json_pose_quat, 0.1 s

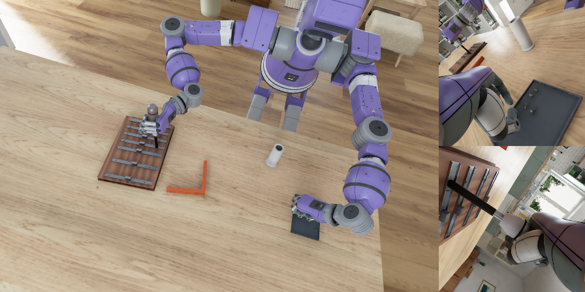R 544 -487 155, 35 -93 -7, 93 35 -6, 0, tips 36 64 102, 20 37 69, 6 36 68, -9 33 63. L 612 125 25, -3 -5 -100, 46 89 -6, 1, tips 18 -35 107, 18 -59 108, 6 -44 74, -10 -41 65. Base. Camera 1077 -156 902, -59 -5 -81, -26 96 13
{"right": {"position": [0.544, -0.487, 0.155], "rotation": [0.547, 0.400, 0.614, -0.405], "gripper": 0.000, "thumb": [0.036, 0.064, 0.102], "index": [0.020, 0.037, 0.069], "middle": [0.006, 0.036, 0.068], "ring": [-0.009, 0.033, 0.063]}, "left": {"position": [0.612, 0.125, 0.025], "rotation": [0.009, -0.237, -0.971, 0.029], "gripper": 0.001, "thumb": [0.018, -0.035, 0.107], "index": [0.018, -0.059, 0.108], "middle": [0.006, -0.044, 0.074], "ring": [-0.010, -0.041, 0.065]}, "base": [0.000, 0.000, 0.000]}

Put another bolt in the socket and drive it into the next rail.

{"right": {"position": [0.544, -0.487, 0.163], "rotation": [0.547, 0.400, 0.614, -0.404], "thumb": [0.035, 0.066, 0.101], "index": [0.021, 0.046, 0.056], "middle": [0.006, 0.043, 0.057], "ring": [-0.009, 0.043, 0.056]}, "left": {"position": [0.611, 0.126, 0.026], "middle": [0.006, -0.044, 0.073], "ring": [-0.010, -0.041, 0.066]}}
